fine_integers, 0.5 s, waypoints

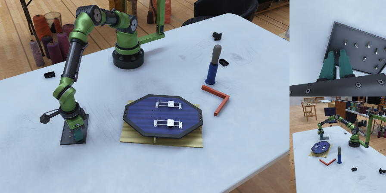R 372 -405 18, 0 0 -100, -100 -6 0, 13. Camera 1015 -469 768, -64 36 -68, 49 87 -1
37220,-40525,1839,-22863,21492,-7,1314

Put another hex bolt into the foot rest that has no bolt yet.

37300,-40487,1403,-22888,21504,84,806
